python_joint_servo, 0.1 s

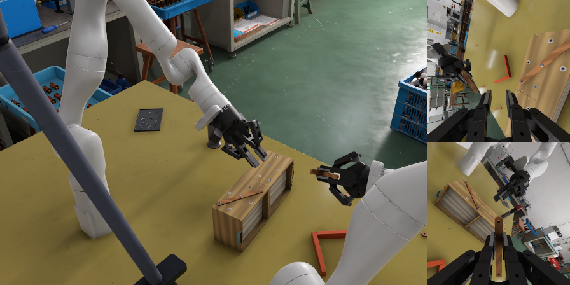R joints -26 41 -10 117 -62 76 28, 425 -164 225, -1 95 -30, 61 25 75, 12. L joints -11 27 -28 126 -75 43 33, 377 18 219, 0 -82 -57, -31 55 -78, 26. Camera -348 -544 945, 57 56 -60, 68 -73 -4
right.servo_j([-0.460, 0.711, -0.170, 2.047, -1.090, 1.323, 0.488])
right.gripper.move(0.012)
left.servo_j([-0.191, 0.471, -0.492, 2.207, -1.302, 0.742, 0.577])
left.gripper.move(0.026)

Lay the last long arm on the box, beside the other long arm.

right.servo_j([-0.435, 0.771, -0.242, 2.124, -1.221, 1.339, 0.540])
right.gripper.move(0.008)
left.servo_j([-0.263, 0.580, -0.499, 2.203, -1.372, 0.846, 0.642])
